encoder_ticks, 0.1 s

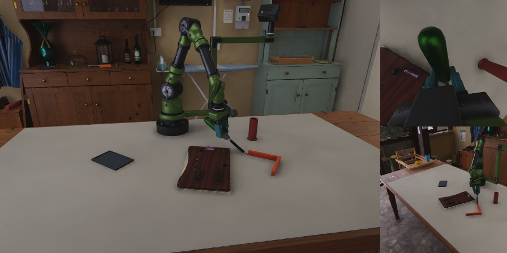R joints -53 16 -25 128 16 52 137, 238 202 70, -15 18 -97, -57 78 24, 33. Camera 1257 -93 507, -92 14 -36, 15 99 0
1443,2229,1768,3499,2226,2644,3606,33

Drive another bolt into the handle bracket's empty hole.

1455,2238,1772,3493,2236,2653,3584,0
